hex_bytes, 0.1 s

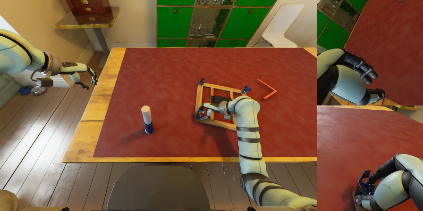R 219 510 266, -43 86 -26, -50 1 87, 10, tips 13 23 104, 13 52 105, 6 38 53. L -274 309 303, 0 100 0, -57 0 -82, 19, tips 13 -23 105, 18 -55 105, 4 -56 105. Base. Head 0 46. Camera 540, 0 84 55, 100 0 0

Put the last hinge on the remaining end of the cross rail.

7F07FE8177F580D80AFFF800800800800800800800800800800800800800800800C22800800800800800800800800800800800800800800
